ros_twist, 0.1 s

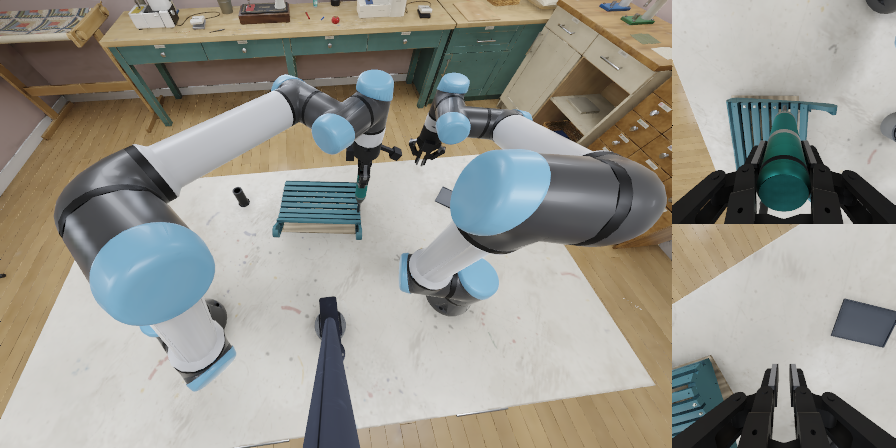R 518 -400 200, 1 0 -100, -46 -89 -1, 12. L 380 -142 292, 1 0 -100, -99 14 -1, 39. Camera -94 -7 847, 49 -6 -87, -11 -99 0

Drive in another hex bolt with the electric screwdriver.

right_twist: {linear: {x: 0.000, y: 0.000, z: 0.000}, angular: {x: 0.00, y: 0.00, z: 0.00}}
right_gripper: {position: 0.012}
left_twist: {linear: {x: 0.000, y: 0.000, z: -0.006}, angular: {x: 0.00, y: 0.00, z: 0.00}}
left_gripper: {position: 0.029}
